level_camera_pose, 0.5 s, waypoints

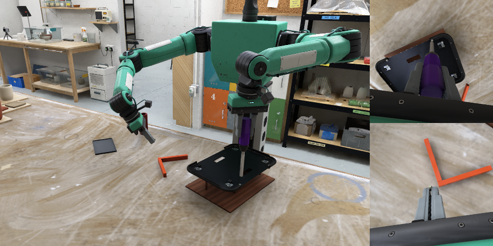R -138 553 1149, 56 83 5, 11 -2 -99, 2. L 187 375 841, 0 100 4, -98 0 -17, 29. Base. Camera 650, 0 38 92, 100 -1 0
R466638537556583505511498401002 L547594460500600504402500483029 B500500500

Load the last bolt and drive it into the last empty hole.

R489633526577557470465498406004 L547593460500600505401500483000
